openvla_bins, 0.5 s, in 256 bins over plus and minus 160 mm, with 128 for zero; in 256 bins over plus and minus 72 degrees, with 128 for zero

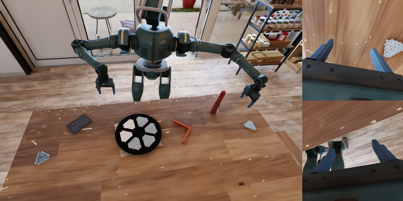R -323 -60 1180, -3 66 75, -100 -1 -3, 92. L 711 5 1216, -4 65 75, 16 75 -64, 92. Base. Camera 983, 4 -66 -75

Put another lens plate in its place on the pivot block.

128 128 128 128 128 128 213 131 130 135 128 127 127 212 128 128 128
